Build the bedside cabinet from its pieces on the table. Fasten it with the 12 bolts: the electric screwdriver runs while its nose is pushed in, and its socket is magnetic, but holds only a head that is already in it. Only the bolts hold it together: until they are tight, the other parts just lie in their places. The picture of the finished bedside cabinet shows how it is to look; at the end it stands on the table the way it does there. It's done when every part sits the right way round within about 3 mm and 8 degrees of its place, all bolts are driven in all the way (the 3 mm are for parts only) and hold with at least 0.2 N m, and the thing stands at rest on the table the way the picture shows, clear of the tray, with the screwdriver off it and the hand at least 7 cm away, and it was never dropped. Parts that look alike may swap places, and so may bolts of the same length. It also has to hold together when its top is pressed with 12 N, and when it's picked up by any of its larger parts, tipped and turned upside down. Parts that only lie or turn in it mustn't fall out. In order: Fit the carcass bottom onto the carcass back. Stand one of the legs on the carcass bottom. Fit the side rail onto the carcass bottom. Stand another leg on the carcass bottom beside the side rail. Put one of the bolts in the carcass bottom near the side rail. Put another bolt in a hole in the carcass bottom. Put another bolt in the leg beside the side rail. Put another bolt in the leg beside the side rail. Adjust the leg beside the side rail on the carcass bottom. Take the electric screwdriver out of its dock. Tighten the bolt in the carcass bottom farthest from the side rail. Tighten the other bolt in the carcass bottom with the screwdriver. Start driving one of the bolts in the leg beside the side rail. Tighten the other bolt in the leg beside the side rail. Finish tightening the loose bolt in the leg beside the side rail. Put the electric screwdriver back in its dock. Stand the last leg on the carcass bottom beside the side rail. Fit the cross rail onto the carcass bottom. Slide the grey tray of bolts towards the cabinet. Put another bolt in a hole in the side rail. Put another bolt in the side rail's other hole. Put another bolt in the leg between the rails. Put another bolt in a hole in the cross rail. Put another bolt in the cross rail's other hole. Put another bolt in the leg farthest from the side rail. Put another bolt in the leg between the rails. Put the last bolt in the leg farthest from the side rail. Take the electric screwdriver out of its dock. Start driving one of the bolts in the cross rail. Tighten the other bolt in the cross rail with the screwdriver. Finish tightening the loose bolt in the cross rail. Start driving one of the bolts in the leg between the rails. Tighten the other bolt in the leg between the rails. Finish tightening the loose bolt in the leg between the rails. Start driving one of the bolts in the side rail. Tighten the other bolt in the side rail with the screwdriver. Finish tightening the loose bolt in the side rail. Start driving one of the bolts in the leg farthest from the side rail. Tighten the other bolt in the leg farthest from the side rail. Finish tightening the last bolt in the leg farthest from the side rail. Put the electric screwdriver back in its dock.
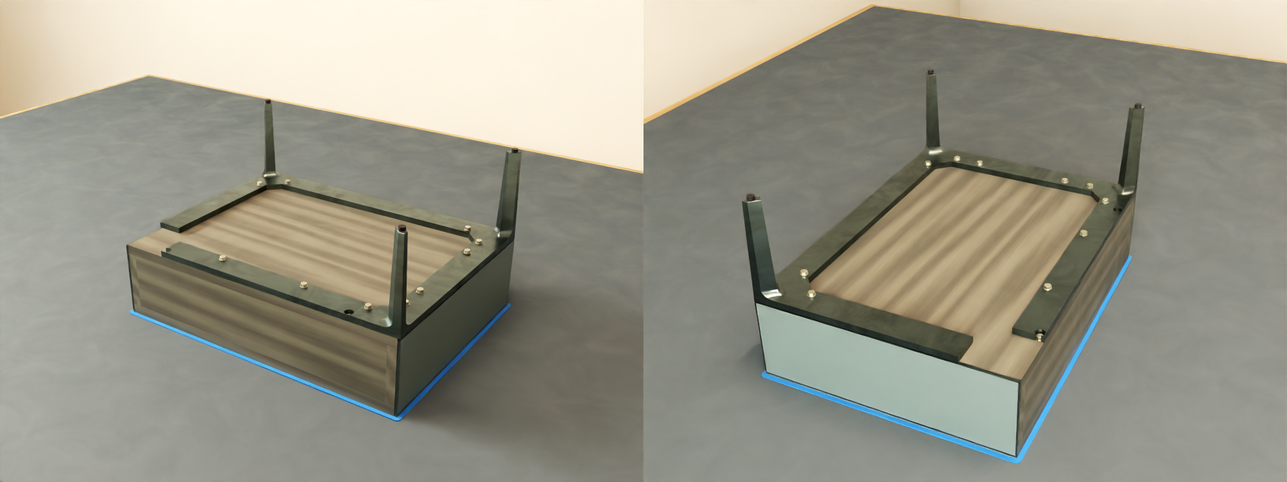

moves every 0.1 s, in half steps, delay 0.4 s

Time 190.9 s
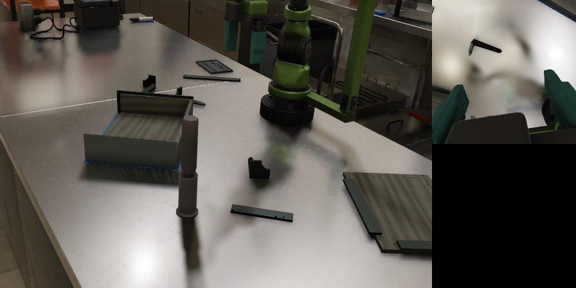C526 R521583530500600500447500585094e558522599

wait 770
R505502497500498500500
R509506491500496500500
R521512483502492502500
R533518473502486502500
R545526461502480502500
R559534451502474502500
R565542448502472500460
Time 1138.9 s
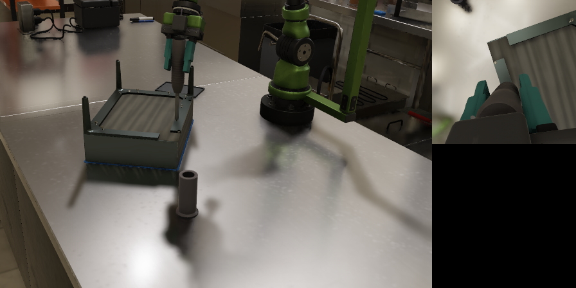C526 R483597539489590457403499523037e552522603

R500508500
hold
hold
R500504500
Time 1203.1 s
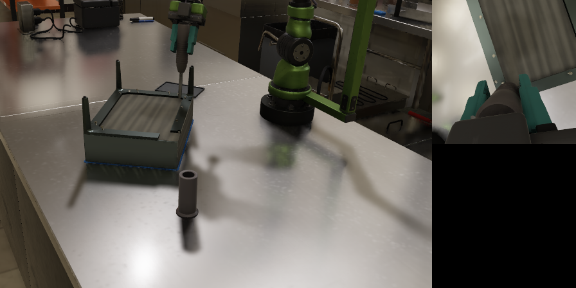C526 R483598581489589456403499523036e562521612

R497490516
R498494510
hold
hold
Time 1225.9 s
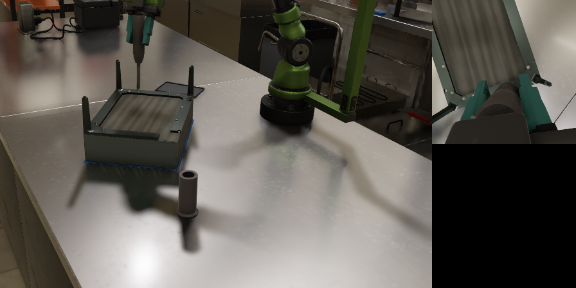C526 R452595588490590457403500523036e534528605

R502510500
hold
R502508502
R502510500
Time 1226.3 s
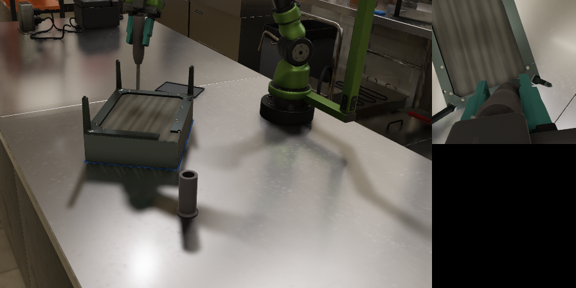C526 R452595588489590457403499523037e534527605

hold
hold
hold
hold
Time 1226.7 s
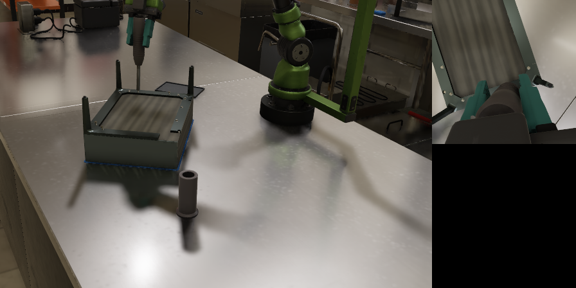C526 R452596587489589457403499523036e534528605

hold
Re497500516
R502508502
R502508502
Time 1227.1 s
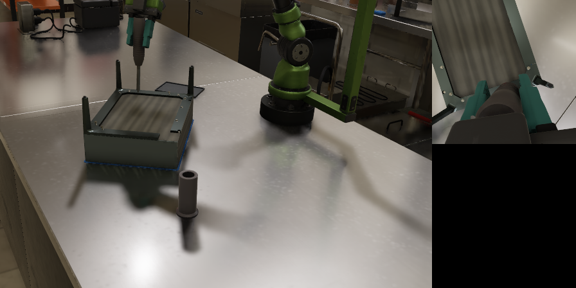C526 R452596587489589457403499523036e534527605

R502510502
R502512502
hold
hold
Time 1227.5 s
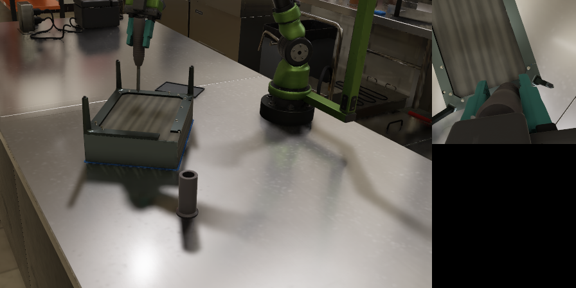C526 R452596587489589457403499523036e534527607

hold
hold
hold
hold
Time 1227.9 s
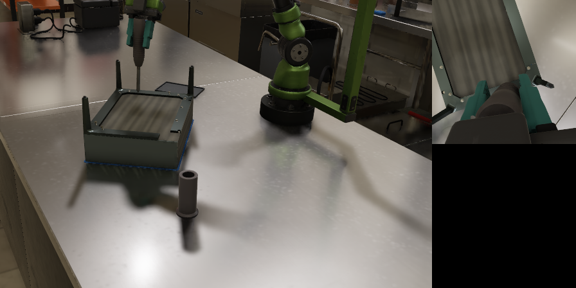C526 R452597587489589457403499523036e534527607

hold
R502506502
R502502502
R502494502
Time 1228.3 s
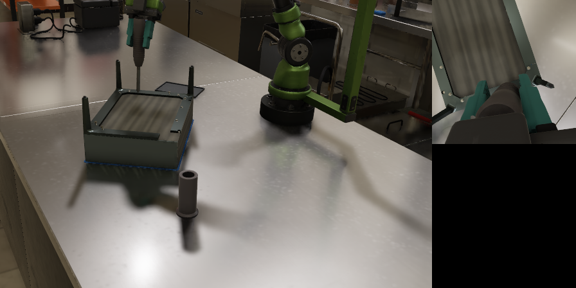C526 R452597587489589457403499523036e534527607

R500482502
R504472501
R514470500
R531480497
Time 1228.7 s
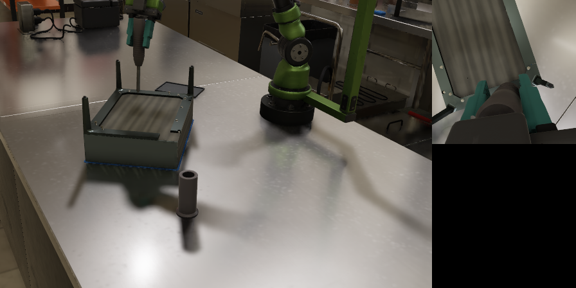C526 R452596587489589457403499523036e534527607

R554490494
R572500493
R580504493
R572502495
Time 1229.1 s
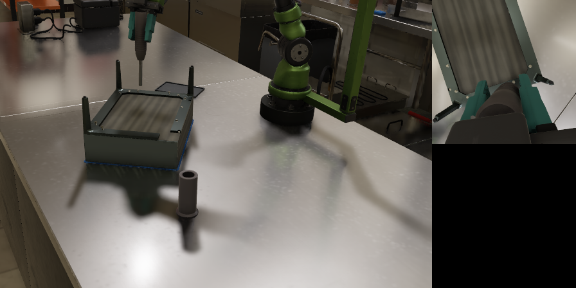C526 R454592587490590457403500523036e535527607

R551500496
R529500497
R512500498
hold
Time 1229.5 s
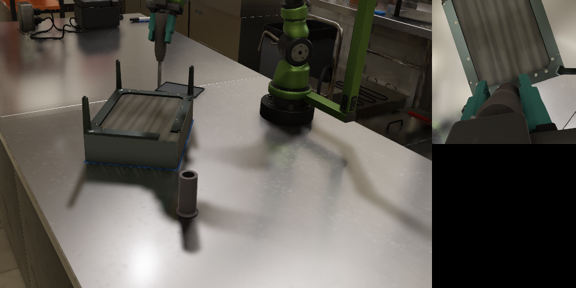C526 R469592586489590457403499524036e549522609

hold
hold
hold
hold
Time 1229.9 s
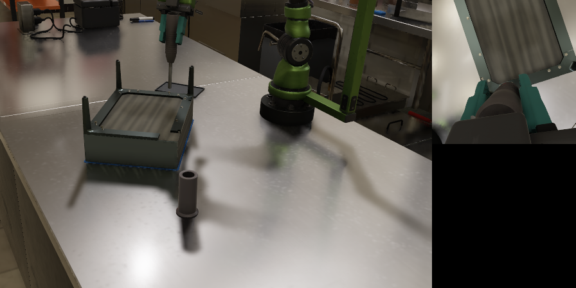C526 R475592586490590457403500523036e556521611

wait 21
R500500500
R500504500
R500506500
R500506500
R500506500
R500506500
R500506500
R500506500
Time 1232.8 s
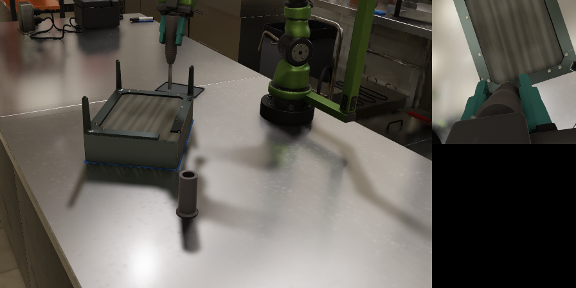C526 R475593586489590457403500523036e556521611

R500504500
R500504500
R500506500
R500508500
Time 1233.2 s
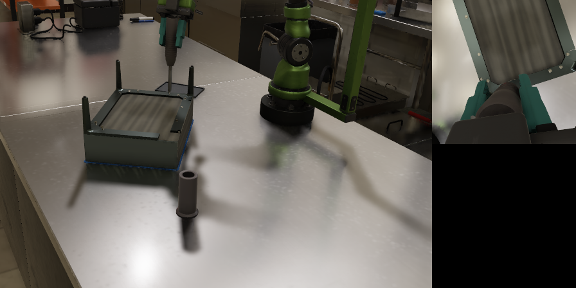C526 R475595586490590457403500523036e555521611

R502510500
hold
hold
hold
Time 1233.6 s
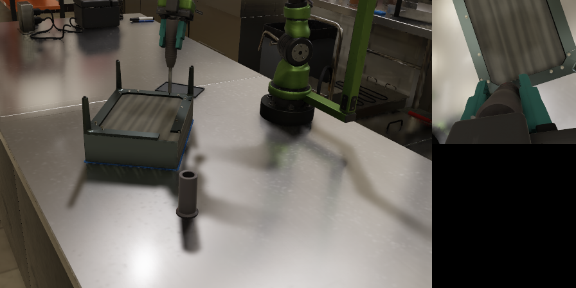C526 R475596585490590457403500523036e555521611

hold
hold
hold
hold
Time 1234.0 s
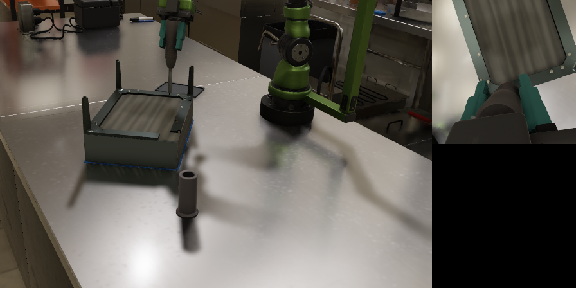C526 R475596585489590457403500523036e555521611

R500508500
hold
R500510500
hold
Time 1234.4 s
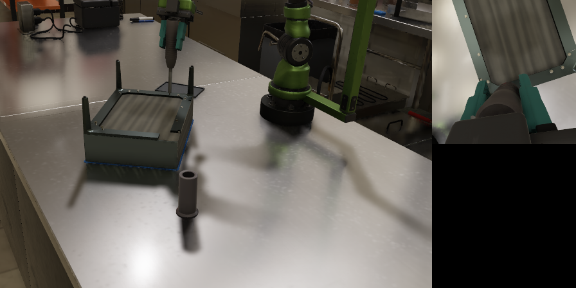C526 R475596585489590457403500523036e555521611

hold
hold
hold
hold
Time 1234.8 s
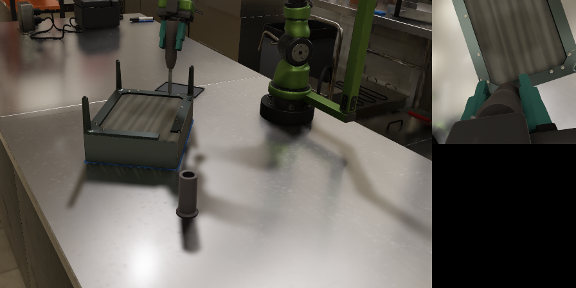C526 R475597585490590457403500523036e555521610

hold
hold
hold
R502510500
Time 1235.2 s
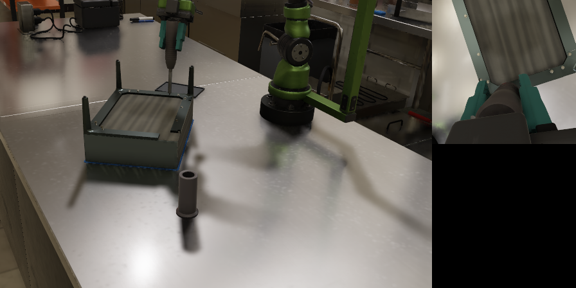C526 R475597585490590457403500523036e555521610

hold
hold
R500508500
hold
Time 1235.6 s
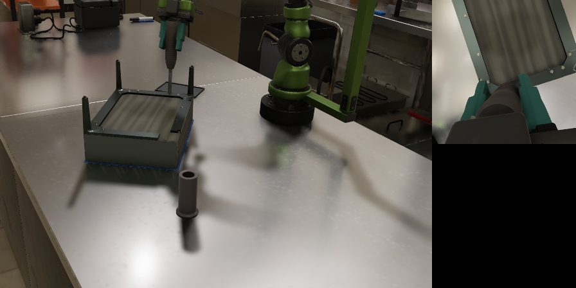C526 R475597585490590457403500523036e555521610

hold
hold
hold
hold
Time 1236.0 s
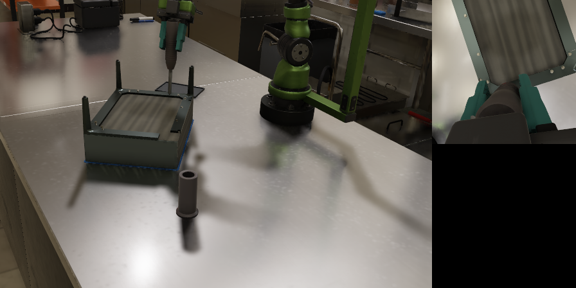C526 R475597585489590457403500523036e555521611

hold
R502508500
R502510500
hold
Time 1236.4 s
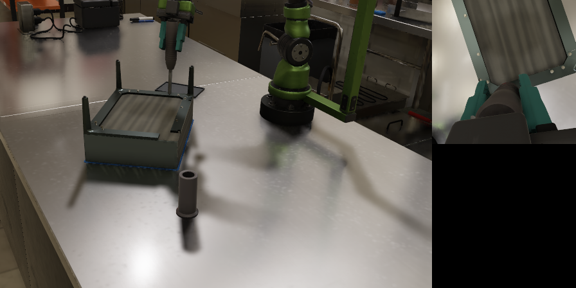C526 R475597585490590457403500523036e554521610

R500508500
hold
R500510500
hold
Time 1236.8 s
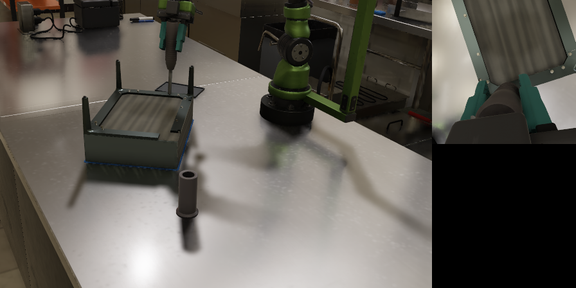C526 R475597585489590457403500523036e555521611

hold
hold
hold
R502510500
